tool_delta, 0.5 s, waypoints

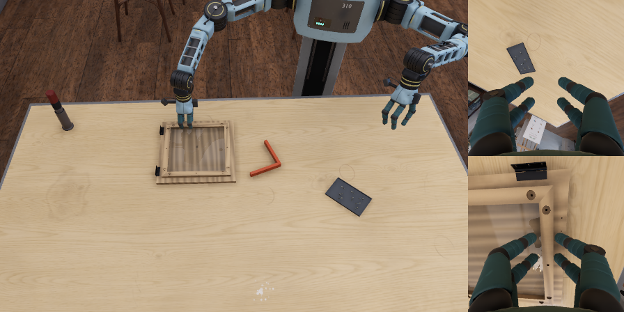R -189 1192 1033, 0 100 -8, -1 8 100, 26, tips 19 -21 131, 19 21 131, -19 21 131, -19 -21 131. L 563 975 855, -7 95 -30, 84 22 50, 36, tips 19 26 131, 19 -26 131, -19 -26 131, -19 27 131. Base. Camera 1995, 1 81 59, 100 -1 0

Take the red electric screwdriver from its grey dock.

R491477445515511481508t500497500i500504500m500504500r500496500 L500500500500500500501t500500500i500500500r500501500 B500500500
